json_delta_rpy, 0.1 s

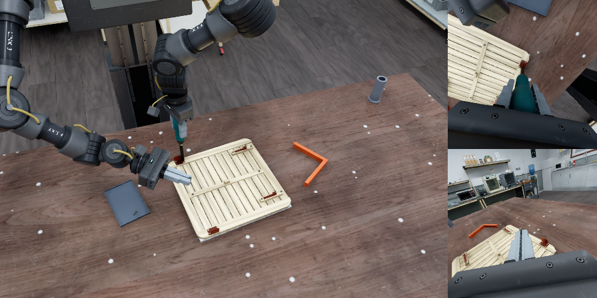R 536 33 155, 56 80 -19, 82 -58 0, 2. L 348 59 165, 0 0 -100, -96 -29 0, 34. Base. Camera 1189 -86 1007, -63 22 -74, 32 95 1

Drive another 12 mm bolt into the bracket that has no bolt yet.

{"right": {"grip": 0.03}, "left": {"position": {"x": 0.0, "y": 0.0, "z": 2.0}, "rotation": {"roll": 0.0, "pitch": 0.0, "yaw": 1.0}, "grip": 0.00}}
